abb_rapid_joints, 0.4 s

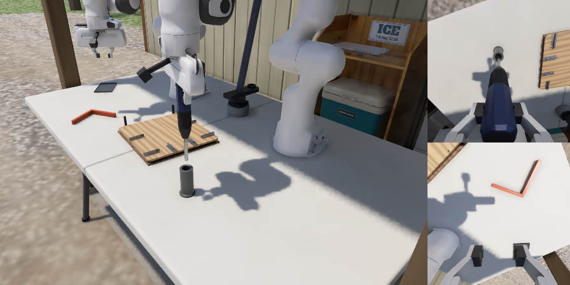R joints -140 32 138 153 -25 54 -32, 442 -370 266, 0 1 -100, 77 -64 0, 40. L joints -3 -13 6 137 2 56 -14, 521 335 305, -1 -1 -100, -27 -96 1, 34. Camera 946 966 587, -56 -67 -48, -77 64 0
T_ROB_R: MoveAbsJ [-140.4,31.5,138.4,153.3,-25.2,54.1,-32.3], vmax, fine, tool0;
T_ROB_R: g_MoveTo 39.7;
T_ROB_L: MoveAbsJ [-3.4,-12.6,6.2,136.6,2.2,56.5,-14.0], vmax, fine, tool0;
T_ROB_L: g_MoveTo 33.6;

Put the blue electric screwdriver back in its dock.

T_ROB_L: MoveAbsJ [-3.3,-6.8,6.5,141.4,1.2,45.7,-13.7], vmax, fine, tool0;
T_ROB_L: g_MoveTo 0.0;
